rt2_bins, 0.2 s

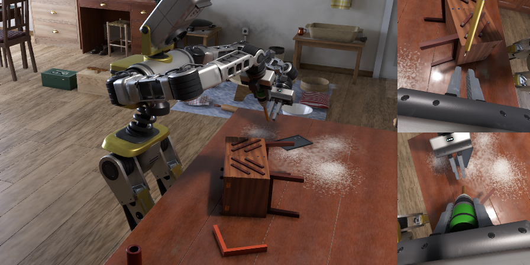R 406 116 326, 0 56 -83, 100 0 0, 37. L 402 245 198, 1 -73 -68, -100 -2 1, 12. Base. Camera 987 -1352 885, -45 79 -41, 86 50 2

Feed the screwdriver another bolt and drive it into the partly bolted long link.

0 137 107 133 115 129 128 255 128 142 123 157 130 146 226 128 128 128
